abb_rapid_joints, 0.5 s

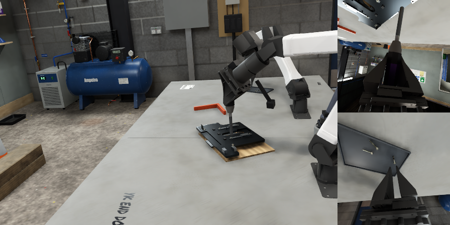R joints -61 44 63 64 94 24, 281 -696 33, 1 -17 -99, 100 7 0, 13. L joints 28 -23 118 34 90 -1, 351 148 200, 69 -36 -62, 47 88 1, 30. Camera 276 1222 540, 25 -91 -32, -97 -23 -10
T_ROB_R: MoveAbsJ [-61.5,44.1,62.6,64.4,94.3,24.1], vmax, fine, tool0;
T_ROB_R: g_MoveTo 13.0;
T_ROB_L: MoveAbsJ [27.6,-23.4,118.2,33.8,89.9,-0.6], vmax, fine, tool0;
T_ROB_L: g_MoveTo 29.7;

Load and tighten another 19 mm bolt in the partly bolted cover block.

T_ROB_R: MoveAbsJ [-61.5,44.1,62.9,63.8,94.3,24.1], vmax, fine, tool0;
T_ROB_R: g_MoveTo 13.5;
T_ROB_L: MoveAbsJ [27.6,-23.4,118.1,33.8,89.9,-0.6], vmax, fine, tool0;
T_ROB_L: g_MoveTo 19.2;
